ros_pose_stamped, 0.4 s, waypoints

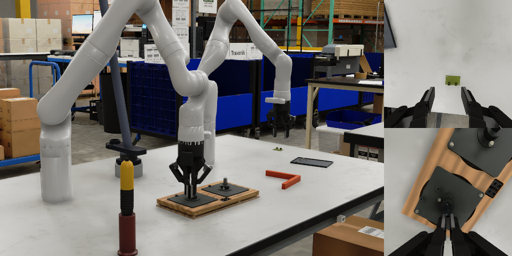R 421 -105 825, -1 0 -100, 87 49 -1, 6. L 140 737 840, 0 0 -100, -99 -13 0, 50. Camera 1469 -1156 1275, -69 70 -18, 71 71 1
right_pose: {position: {x: 0.4213, y: -0.1051, z: 0.8250}, orientation: {x: -0.506, y: -0.863, z: 0.001, w: 0.005}}
right_gripper: {position: 0.0057}
left_pose: {position: {x: 0.1399, y: 0.7367, z: 0.8404}, orientation: {x: -0.751, y: 0.660, z: 0.000, w: 0.000}}
left_gripper: {position: 0.0499}

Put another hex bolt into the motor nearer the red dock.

right_pose: {position: {x: 0.4216, y: -0.1058, z: 0.8210}, orientation: {x: -0.505, y: -0.863, z: 0.001, w: 0.004}}
right_gripper: {position: 0.0000}
